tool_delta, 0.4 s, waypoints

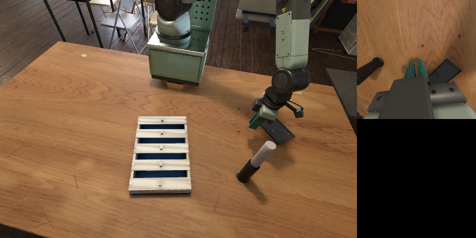R 309 545 409, -10 99 3, 29 0 96, 11. Camera 651, 3 79 62, 100 -4 0

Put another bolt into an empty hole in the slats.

R384577541499524507499
